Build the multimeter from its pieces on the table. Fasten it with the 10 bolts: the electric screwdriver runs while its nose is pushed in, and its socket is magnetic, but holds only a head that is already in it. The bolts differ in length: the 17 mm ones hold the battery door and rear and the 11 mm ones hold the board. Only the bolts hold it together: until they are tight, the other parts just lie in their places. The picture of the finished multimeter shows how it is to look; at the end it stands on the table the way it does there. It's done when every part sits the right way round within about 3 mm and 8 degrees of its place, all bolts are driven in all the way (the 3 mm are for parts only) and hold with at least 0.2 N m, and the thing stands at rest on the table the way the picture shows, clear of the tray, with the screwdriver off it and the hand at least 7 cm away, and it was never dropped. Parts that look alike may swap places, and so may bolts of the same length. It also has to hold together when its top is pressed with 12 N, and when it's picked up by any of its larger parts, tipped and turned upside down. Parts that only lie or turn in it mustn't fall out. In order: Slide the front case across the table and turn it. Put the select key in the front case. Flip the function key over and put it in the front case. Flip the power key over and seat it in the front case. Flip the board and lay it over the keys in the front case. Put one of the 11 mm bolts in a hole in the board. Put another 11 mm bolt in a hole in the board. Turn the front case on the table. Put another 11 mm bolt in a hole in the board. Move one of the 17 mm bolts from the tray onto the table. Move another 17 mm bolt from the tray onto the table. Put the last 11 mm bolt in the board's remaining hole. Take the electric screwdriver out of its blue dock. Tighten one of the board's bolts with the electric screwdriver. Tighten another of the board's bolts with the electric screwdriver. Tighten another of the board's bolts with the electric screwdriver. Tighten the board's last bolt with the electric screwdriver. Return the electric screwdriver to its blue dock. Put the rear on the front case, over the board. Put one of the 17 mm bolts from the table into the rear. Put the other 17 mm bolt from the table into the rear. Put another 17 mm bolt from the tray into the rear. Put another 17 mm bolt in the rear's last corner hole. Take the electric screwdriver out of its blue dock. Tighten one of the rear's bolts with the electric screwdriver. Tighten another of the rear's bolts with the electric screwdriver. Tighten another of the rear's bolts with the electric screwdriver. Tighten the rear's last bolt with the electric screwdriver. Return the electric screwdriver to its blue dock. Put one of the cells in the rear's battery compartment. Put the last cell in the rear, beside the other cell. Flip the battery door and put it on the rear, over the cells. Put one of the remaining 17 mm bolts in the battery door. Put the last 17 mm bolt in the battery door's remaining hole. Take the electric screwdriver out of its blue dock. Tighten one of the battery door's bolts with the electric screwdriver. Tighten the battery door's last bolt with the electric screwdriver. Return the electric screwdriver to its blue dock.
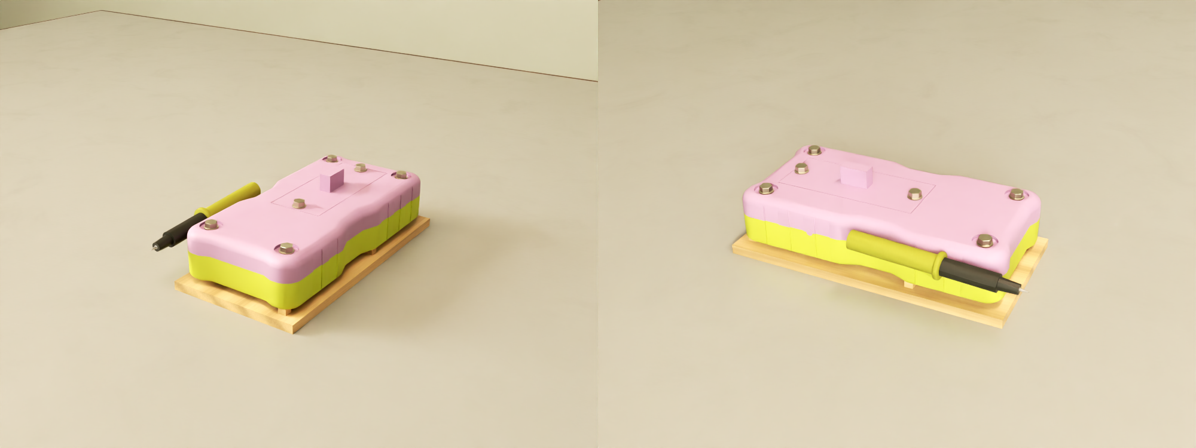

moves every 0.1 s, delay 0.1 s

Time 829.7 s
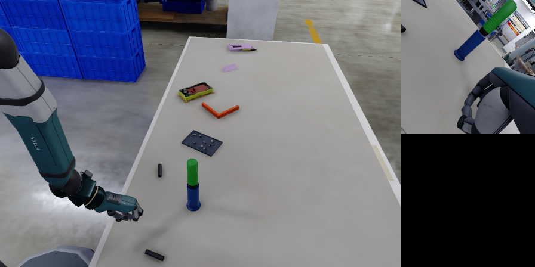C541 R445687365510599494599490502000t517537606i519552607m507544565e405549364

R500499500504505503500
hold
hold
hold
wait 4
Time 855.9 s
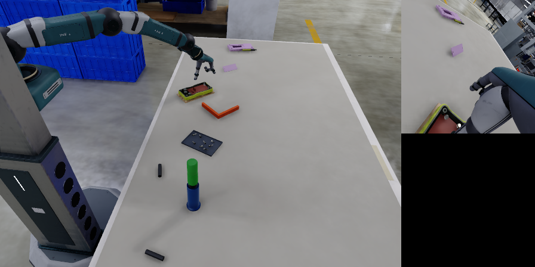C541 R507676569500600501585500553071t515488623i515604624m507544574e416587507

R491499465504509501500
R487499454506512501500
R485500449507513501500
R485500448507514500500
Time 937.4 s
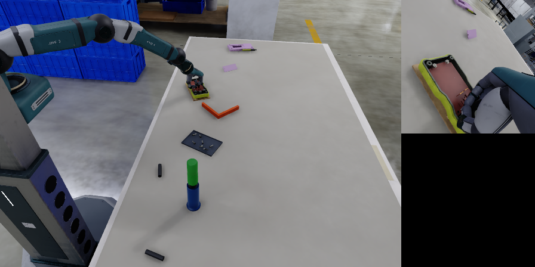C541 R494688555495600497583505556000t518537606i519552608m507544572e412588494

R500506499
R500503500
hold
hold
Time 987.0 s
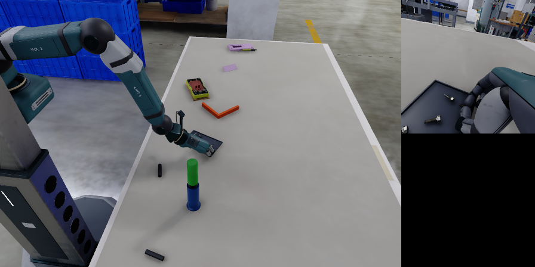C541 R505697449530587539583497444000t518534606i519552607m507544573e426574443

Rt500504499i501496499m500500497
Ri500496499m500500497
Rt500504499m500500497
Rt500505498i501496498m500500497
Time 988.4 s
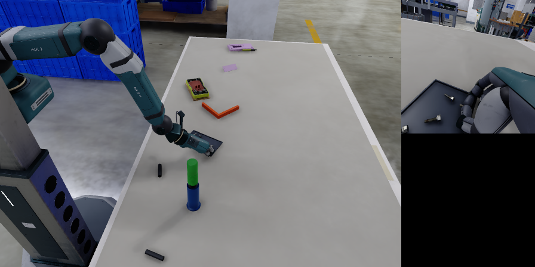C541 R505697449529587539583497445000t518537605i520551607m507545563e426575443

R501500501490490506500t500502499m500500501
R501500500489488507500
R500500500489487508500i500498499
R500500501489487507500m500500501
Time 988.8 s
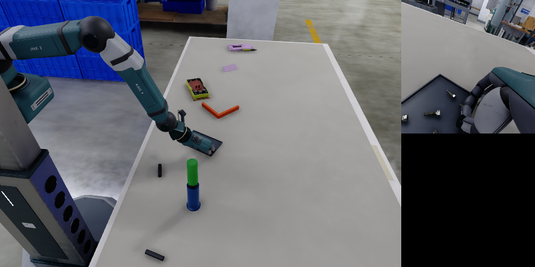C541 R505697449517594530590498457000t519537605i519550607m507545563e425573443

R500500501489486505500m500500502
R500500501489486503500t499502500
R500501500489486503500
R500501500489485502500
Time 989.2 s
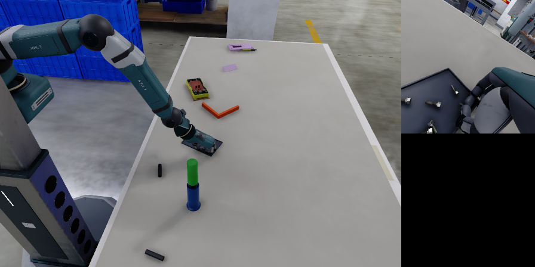C541 R505697448506598519596500473000t519537605i519551607m507545565e425572444

R500501501489485501500m500499501
R499501501489485501500
R499501501489485500500
R500501500489485500500
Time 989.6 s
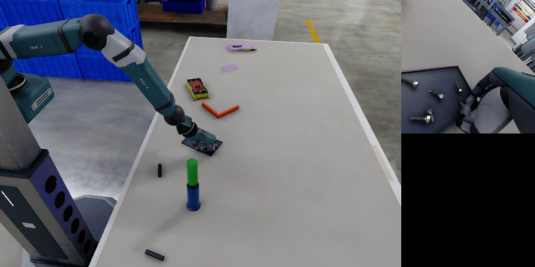C541 R505697448501600502600500496000t519537606i519551608m507544566e425572445

R500501500490486499500
R499500500490486498500
R499500500489485497500
R499501500489486497500
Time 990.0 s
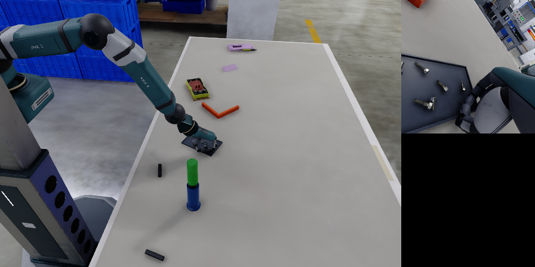C541 R505697448503599487599499517000t520538606i519551608m507544566e425572446

R499501500491488498500
R499501500494492499500
R499501500497496499500t496500500
hold
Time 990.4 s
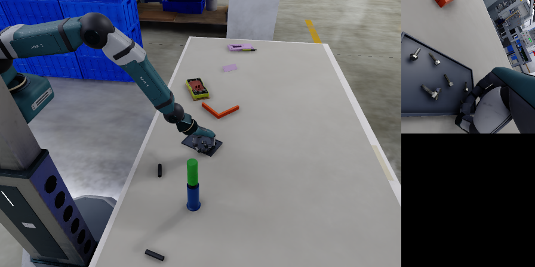C541 R505697447509597475594500534000t521538606i519552608m507544566e425572446

R500502500
Rt499500500
hold
Ri500499499
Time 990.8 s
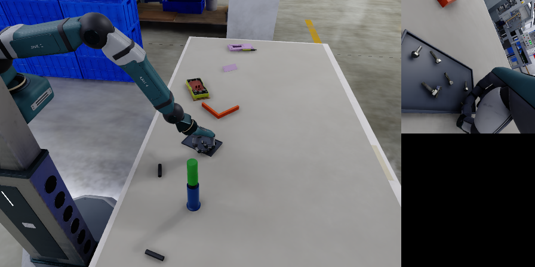C541 R505697447509596475594500534000t518538605i519551608m507544566e425572446

Rt500499500i500501500
Rt500497500i499503500
hold
hold
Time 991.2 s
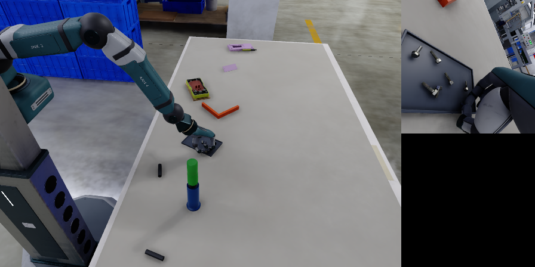C541 R505697447509596475594500535000t518537604i519553608m507544566e425572446

Rt501496502i500502500
Rt501495502
R499500500t500493502i499505500
R499491500t500492503i499506500m500500502
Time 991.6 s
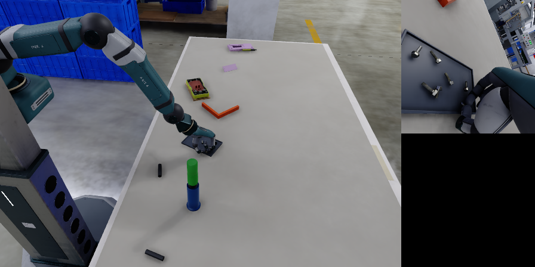C541 R505697447509596475594500534000t519535604i519555608m507544566e425572446

R499481500t499492503m500500506
R501481500t499499501m500500506
R500491500t499504499m499500505
Rt500505499
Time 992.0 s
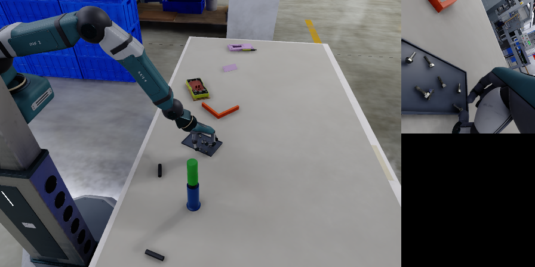C541 R505691447510596475594500535010t518528607i518561608m507544571e424567446

Rt500503500m500500502
hold
Rm500500501
hold
hold
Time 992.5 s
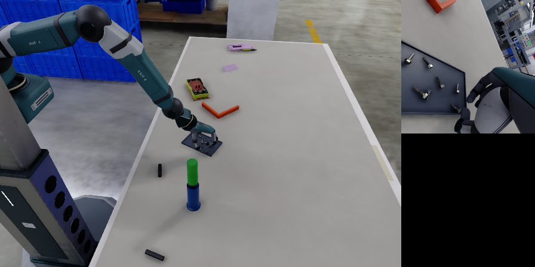C541 R505691447510596475594500534005t518533607i518562608m506543574e424567446

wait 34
R500492500
R500477500
R500462500
R500451500
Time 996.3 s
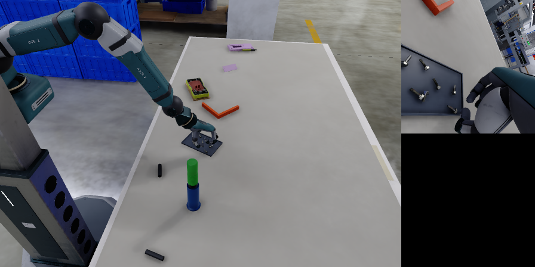C541 R505689447510596475594500534005t518533606i518562608m506543574e423564446

R500446500
R500445500
R500445500
R500445500
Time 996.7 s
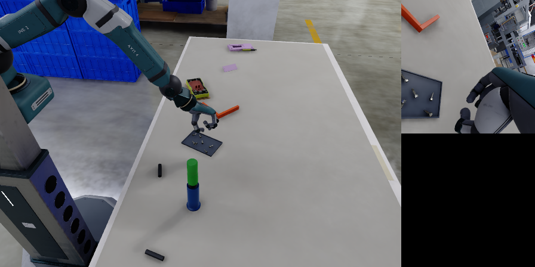C541 R505669447510596475594499535005t518533606i518562608m506543574e416548446

R500445500
R500446500
R500447496500501501500
R499450487500503501500
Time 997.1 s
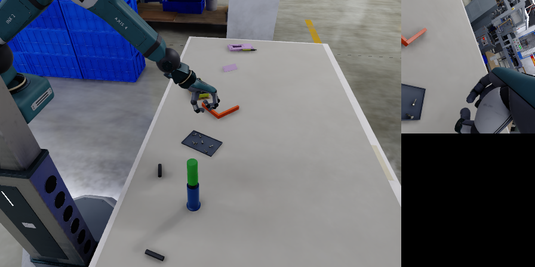C541 R505643447510596475594499535005t518533606i518562608m506543574e407534446

R497461474501506501500
R495478458502510501500
R494492448503513501500
R493499445503514501500
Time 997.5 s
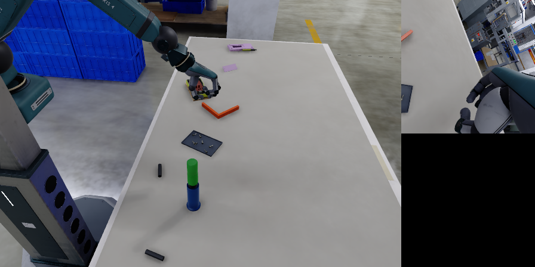C541 R504627437507597476596500527005t518533606i518562608m506543574e400527443

R493499444503514500500t500499500
R492499443503514500500
R492499443503514500500i500501500
R493500443503513500500
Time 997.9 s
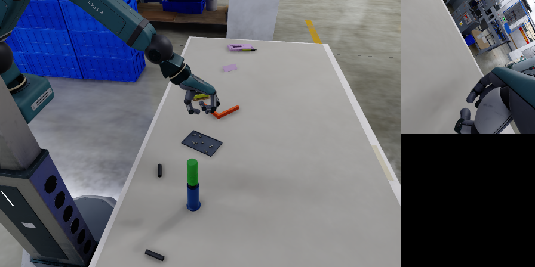C541 R501627418502598479600499509005t518532606i518562608m506543574e398526434

R492500443502513500500
R491501443502513500500
R492500444503513500500
R492500447503512500500
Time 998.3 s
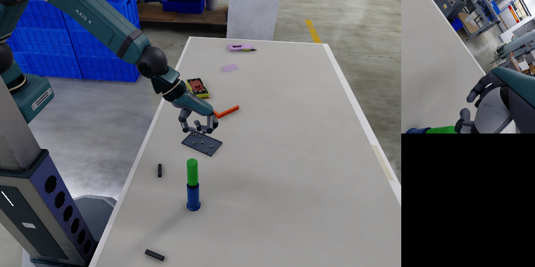C541 R497627393498599484599500488006t518532606i518563608m506543574e398528426

R494500459502509500500
R496500478501505500500
hold
hold
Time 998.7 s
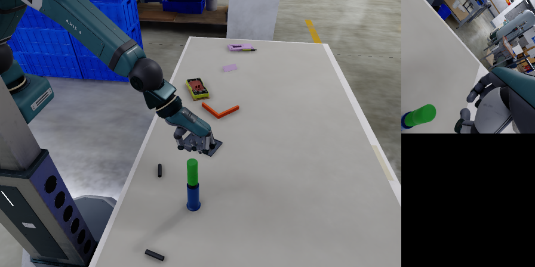C541 R495627377496599488597501474006t518532606i518563608m506543574e398530420

hold
hold
B504500500
R500499500 B514500500
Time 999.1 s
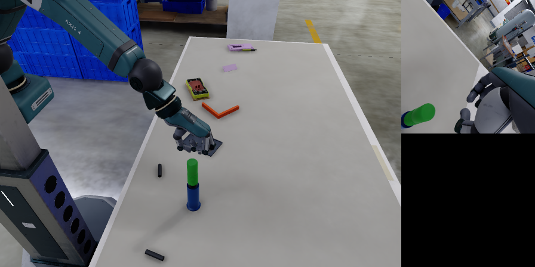C541 R494627376496599487597501474006t518532606i518563608m506543574e398530419

B527500500
B539500500
R500500502 B549500500
B557500500
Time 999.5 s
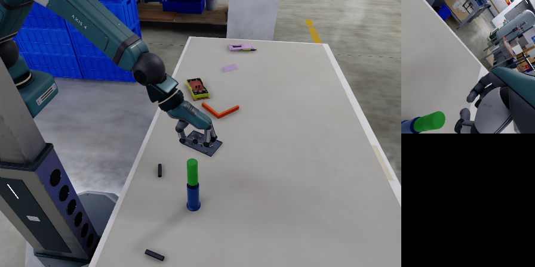C541 R495627383496599488597501474006t518532606i518563608m506543574e399530429

B563500500
B567500500
B568500500
B565500500
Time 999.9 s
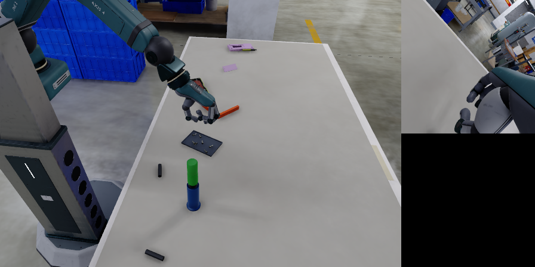C541 R499627407496599487597500474006t518532606i518563608m506543574e403530454

B560500500
B553500500
B544500500
B533500500
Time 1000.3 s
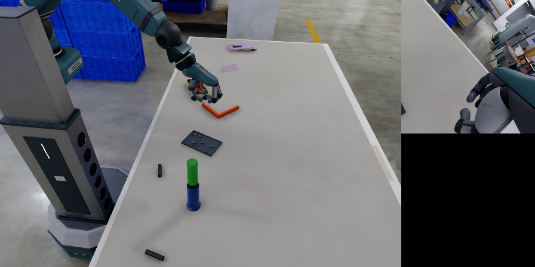C541 R503627434496599487597500474006t518532606i518563608m506543574e407530479

B520500500
hold
hold
hold
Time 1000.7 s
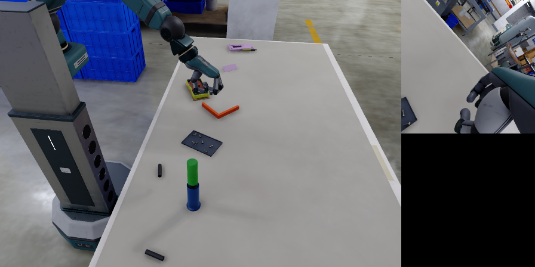C541 R504627446496599487597500474006t518532606i518563608m506543574e408530489

hold
hold
hold
hold
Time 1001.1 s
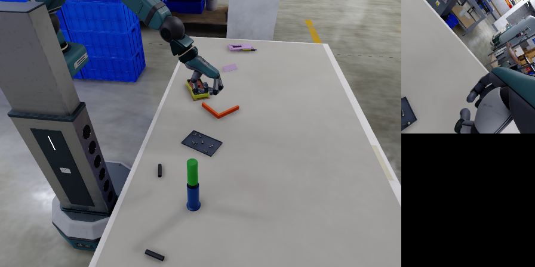C541 R504627445496599487597500474006t518532606i518563608m506543574e408530488

hold
hold
hold
hold
R500507500
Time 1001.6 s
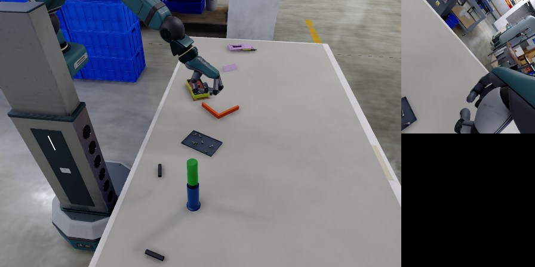C541 R504627445496599487597500474006t518532606i518563608m506543574e408530488

R500522500
R500537500
R500547500
R499552500
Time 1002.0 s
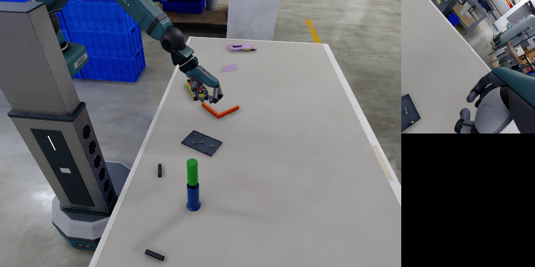C541 R504637445496599487597501474006t518532606i518563608m506543574e411534487

R500554500
R500554500
R500554501
R500554501
